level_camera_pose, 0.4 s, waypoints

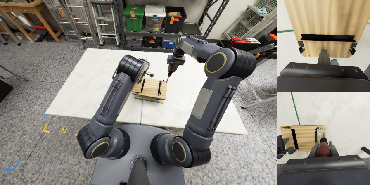R 252 519 520, 0 100 1, 99 0 -10, 34. L -7 680 528, -20 98 6, -27 0 -96, 0. Base. Camera 798, 0 85 52, 100 0 0
R563630380500600501599500490034 L498670382480598506473500404000 B500500500

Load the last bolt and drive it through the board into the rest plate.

R563629380500600501599500490000
